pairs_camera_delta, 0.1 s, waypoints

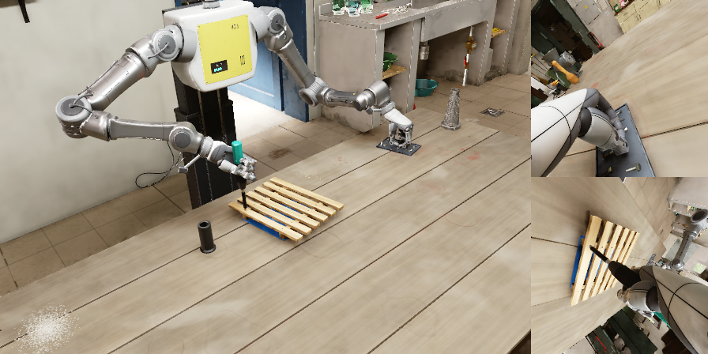R -42 2 1392, 75 52 -42, 49 -1 87, 0, tips 25 80 121, 25 85 105, 6 49 81, -12 47 78. L 528 -120 1859, 8 86 50, -82 -23 52, 0, tips 19 -45 122, 20 -57 123, 7 -47 74, -11 -44 66. Base. Camera 876, -7 -86 -50

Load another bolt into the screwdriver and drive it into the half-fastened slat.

R: position x=+0 y=-1 z=+0 rotation rx=+0.5 ry=+0.6 rz=+0.6 thumb thumb_x=+4 thumb_y=+16 thumb_z=-12 index index_x=+0 index_y=-7 index_z=-2 middle middle_x=+0 middle_y=+0 middle_z=-3 ring ring_x=+0 ring_y=+1 ring_z=-4 | L: position x=+0 y=-14 z=-8 rotation rx=+0.0 ry=+0.3 rz=+0.0 grip=+1 thumb thumb_x=+1 thumb_y=-7 thumb_z=-2 index index_x=+1 index_y=+6 index_z=-3 middle middle_x=+0 middle_y=-1 middle_z=-3 ring ring_x=+0 ring_y=-1 ring_z=-2 | base forward=-1 left=+0 turn_left=+0.0
